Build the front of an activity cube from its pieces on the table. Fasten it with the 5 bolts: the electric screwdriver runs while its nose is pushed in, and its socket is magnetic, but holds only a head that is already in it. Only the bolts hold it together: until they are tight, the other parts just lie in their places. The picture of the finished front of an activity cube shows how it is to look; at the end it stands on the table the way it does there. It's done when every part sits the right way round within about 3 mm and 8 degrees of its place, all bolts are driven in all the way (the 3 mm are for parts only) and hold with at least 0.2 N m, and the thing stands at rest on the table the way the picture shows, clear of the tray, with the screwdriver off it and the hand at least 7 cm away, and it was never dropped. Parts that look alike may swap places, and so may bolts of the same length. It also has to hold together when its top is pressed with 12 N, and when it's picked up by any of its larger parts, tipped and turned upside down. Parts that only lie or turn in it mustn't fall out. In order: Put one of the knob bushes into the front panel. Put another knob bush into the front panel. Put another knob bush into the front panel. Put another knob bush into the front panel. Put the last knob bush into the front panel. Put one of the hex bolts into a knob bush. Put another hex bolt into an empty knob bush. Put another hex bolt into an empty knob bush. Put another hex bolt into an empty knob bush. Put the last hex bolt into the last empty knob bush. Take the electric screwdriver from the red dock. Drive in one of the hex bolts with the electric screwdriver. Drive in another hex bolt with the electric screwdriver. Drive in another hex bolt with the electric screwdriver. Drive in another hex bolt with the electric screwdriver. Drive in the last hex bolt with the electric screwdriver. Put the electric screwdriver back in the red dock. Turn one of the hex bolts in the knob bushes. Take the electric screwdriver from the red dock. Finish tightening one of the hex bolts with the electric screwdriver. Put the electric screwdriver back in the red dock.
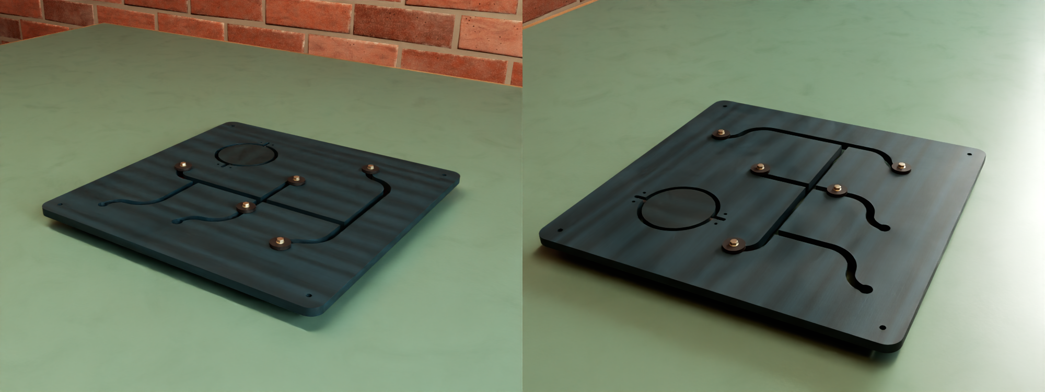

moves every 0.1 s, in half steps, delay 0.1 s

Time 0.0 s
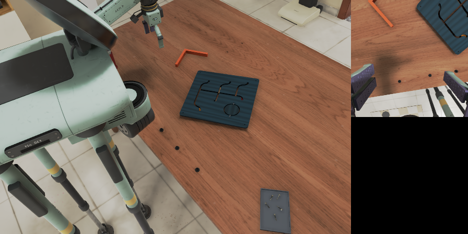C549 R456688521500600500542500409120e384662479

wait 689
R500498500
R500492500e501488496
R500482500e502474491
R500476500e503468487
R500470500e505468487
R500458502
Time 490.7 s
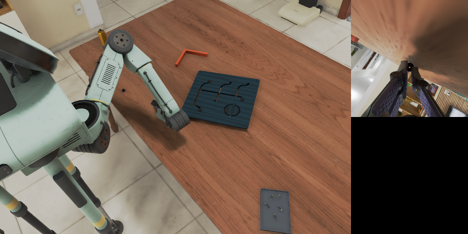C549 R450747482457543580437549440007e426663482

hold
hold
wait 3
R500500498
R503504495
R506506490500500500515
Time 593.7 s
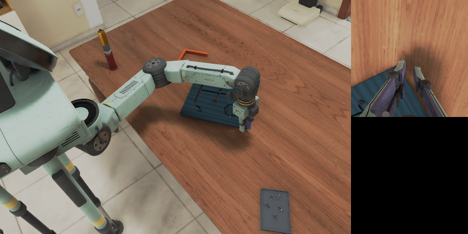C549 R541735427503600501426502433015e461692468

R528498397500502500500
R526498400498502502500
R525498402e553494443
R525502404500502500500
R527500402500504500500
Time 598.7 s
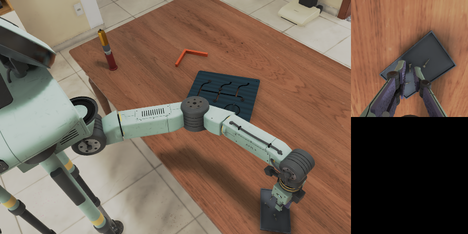C549 R559743354500600500422500438015e493692415

R500524498500498498500
R500526498
R500520500
R500512500
R500504500498500500494
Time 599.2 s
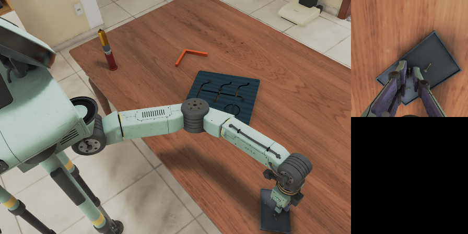C549 R559748354500600500422501437011e493695416

R500504500500500500495
R500504500500500500495
hold
hold
hold
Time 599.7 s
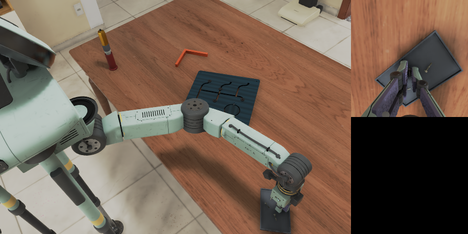C549 R559748354501600500422500437006e493695416

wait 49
Re467696382
hold
hold
hold
hold
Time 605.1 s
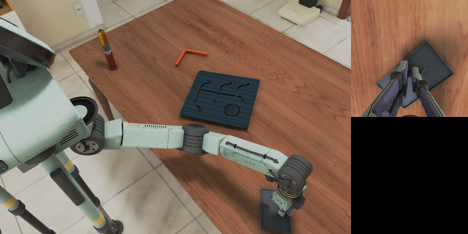C549 R560746352502600498421501439006e490716403

hold
hold
hold
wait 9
R500500500
R500492500
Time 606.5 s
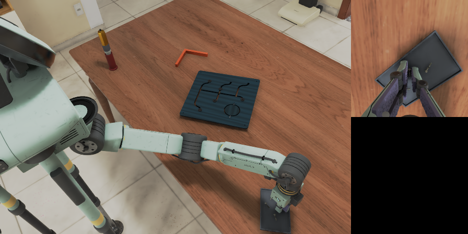C549 R559748354501600500422500437006e489719401

R498482500e506484509
R500472502e509472514
R501464514500504500500e510466526
R497458540500514500500e508464552
R491460568500522500500e500466574
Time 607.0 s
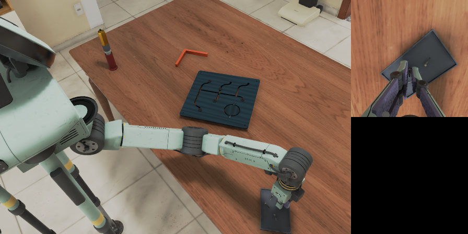C549 R559741356501600500421501439006e490714404

R489472589498526502500e491474588
R487488595498530502500e485474596
R488498599500532502500e478468603
R488498599500530500500e474456600
R487500597500530502500e468452595
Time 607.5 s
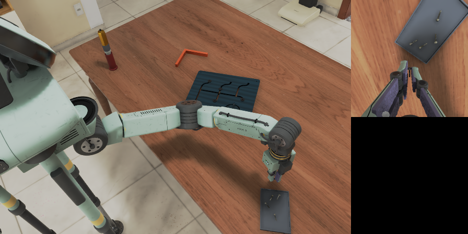C549 R556737380501600500408501461006e488706428

R487500597500530502500e463446590
R488502599500530502500e459444583
R490498599498530500500e457444573
R488500601498532500500
R490500601500532500500e461488552
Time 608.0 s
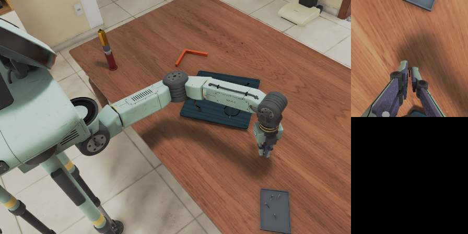C549 R553737406500600500401500489006e478693451

R492500598500530502500
R491496596500530502500
R491498596500530500500e463494537
R489506597500530500500
R489508597502530500500
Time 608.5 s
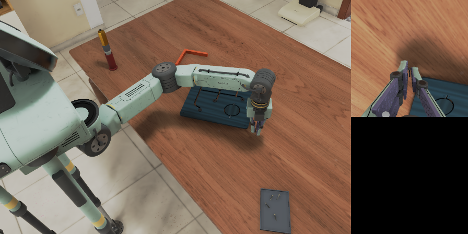C549 R550737435500600500402500520006e466691465

R490514582502526500500
R493522557500518500500
R496526536500510500500e486506509
R499516515
R501506504502502500500
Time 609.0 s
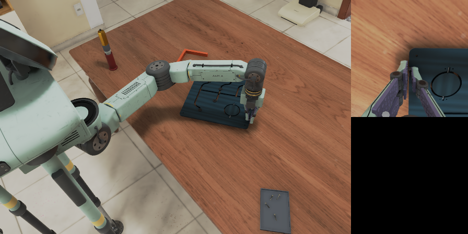C549 R548741449500600500406500534006e461693469

R500502500
hold
hold
hold
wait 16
R500502500498500500500
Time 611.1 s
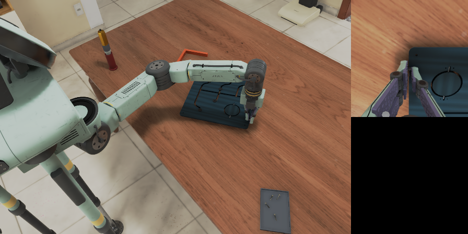C549 R548742449500600500406500534006e461692469

R498504500498502500500
R498506500
R498508500498502500500
R500506500
R500502500500500500506
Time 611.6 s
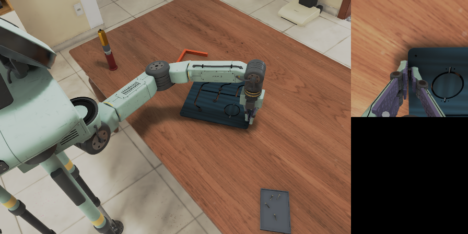C549 R548743449499600499407500536006e461694469

hold
hold
hold
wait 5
Re507566484
hold
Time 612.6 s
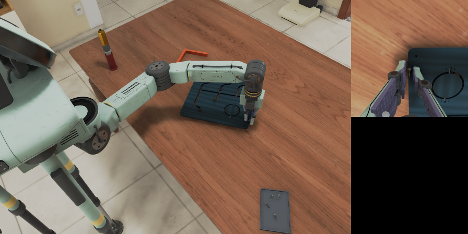C549 R548743449500600499407500536012e461693469

hold
R500500502502500500504
R502498500
R502490500503500497500e497484505
R499486496517500492500e491470512
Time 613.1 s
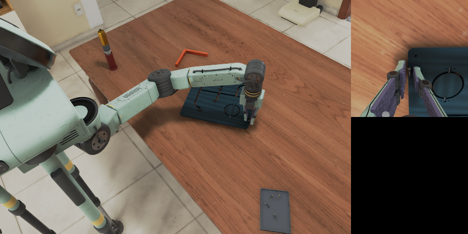C549 R548743449500600499407500536016e462700467

R495488495532500489500
R496494491545500483500
R498496490555498479500e501474504
R497496488559498478500
R497496486561498478500e520454487
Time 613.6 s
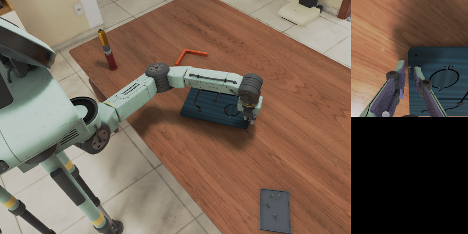C549 R547741447512595530406500535016e460695469

R495496489559498478500e528446479
R495498489559500478500e538438467
R495502489559500480500e550432450
R496502491557498481500e558428431
R496506493547498483500e553456435
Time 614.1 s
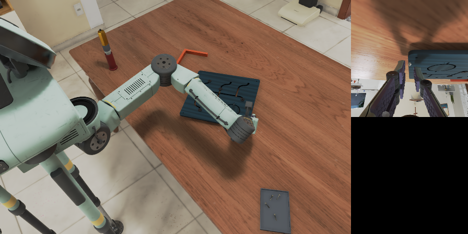C549 R546740444529556578406500534016e472677458

R497512495536500488500
R498512498521500493500
hold
hold
hold
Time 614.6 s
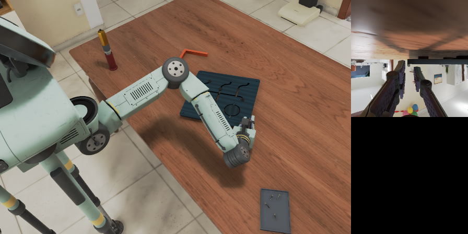C549 R546742443532534588406500534016e477677451

hold
hold
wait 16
R502502502
R505506505502498500500
R506508507
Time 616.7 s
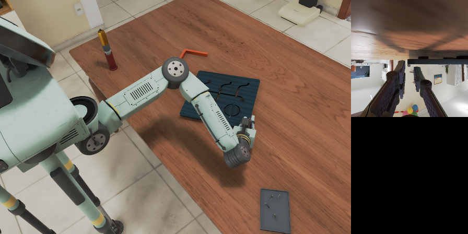C549 R546743444532534588406500534016e478677451

R504508509
R502506508
hold
R500502500500500500484
hold
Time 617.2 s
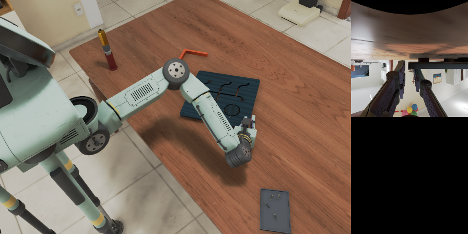C549 R547744445531534589406500533016e478678451

hold
hold
hold
hold
hold
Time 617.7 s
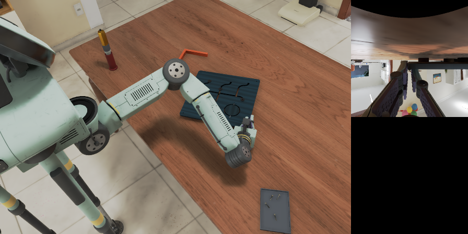C549 R547744445531534589406500533006e478678451

hold
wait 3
Re480562529
hold
R499502504500500500500
hold
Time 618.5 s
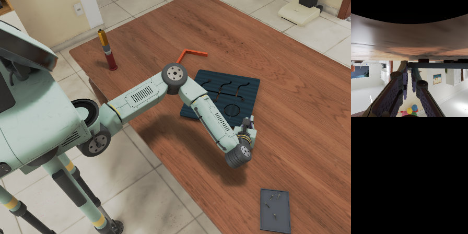C549 R547744445532534589406500533006e475686454

hold
hold
hold
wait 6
R500498500
R500492500e500486498
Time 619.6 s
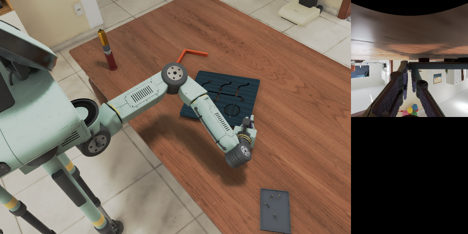C549 R547744445532534589406500534006e475686455

R500482502e500472498
R497472507496500501500e496454501
R490464519488500503500e482432512
R475468543474500510500e448430543
R464468568458500516500
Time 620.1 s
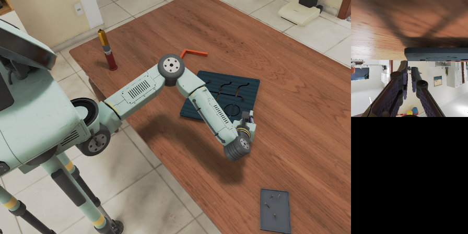C549 R545738448531539586406500534006e474676455

R454472586449498518500
R451476593447500518500
R452484595447500518500e379484573
R455488592449500518500
R455492590447500518500
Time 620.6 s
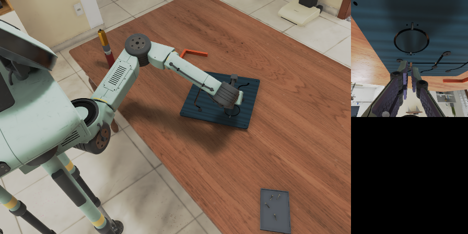C549 R533732471521578559406500534006e446666476

R454496588447500518500
R457498590449500518500
R456500594449500520500
R456500594451500519500e493528506
R457504592453500519500
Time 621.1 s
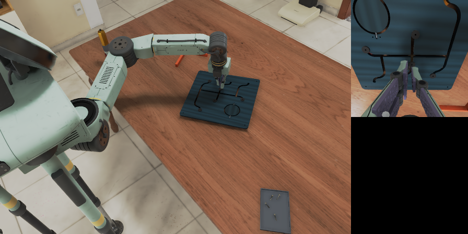C549 R520731497503599510406500534006e428675484

R462510585456500516500
R467520573462500515500
R475530551474500510500
R484534530485500507500
R495522513
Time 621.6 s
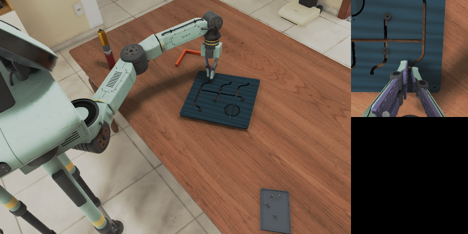C549 R513736513493598480406501534006e437682482

R499508504500500502500
hold
R500500500500500500500
hold
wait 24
R498506502
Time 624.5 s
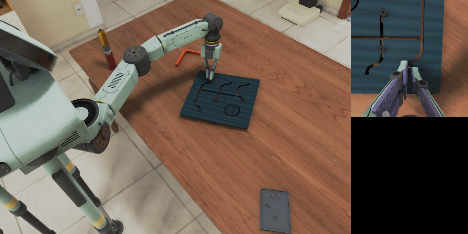C549 R512737514492597479406499534006e440683481

R499508504500500502500
R499508504
hold
R500504500
R500504500
